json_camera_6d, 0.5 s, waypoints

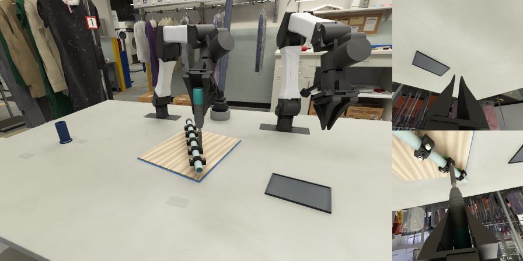R 10 -58 643, -26 92 -31, 92 13 -38, 31. L 376 -13 612, 2 100 -2, 100 -2 -7, 12. Camera 381, -4 -91 -41
{"right": {"position": [0.010, -0.058, 0.643], "rotation": [0.309, 0.379, 0.872, 0.915, 0.130, -0.381], "gripper": 0.031}, "left": {"position": [0.376, -0.013, 0.612], "rotation": [0.068, 0.016, 0.998, 0.997, -0.020, -0.068], "gripper": 0.012}}

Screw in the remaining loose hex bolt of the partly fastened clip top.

{"right": {"position": [0.010, -0.058, 0.643], "rotation": [0.309, 0.379, 0.872, 0.915, 0.130, -0.381], "gripper": 0.021}, "left": {"position": [0.376, -0.013, 0.611], "rotation": [0.069, 0.016, 0.997, 0.997, -0.019, -0.069], "gripper": 0.013}}
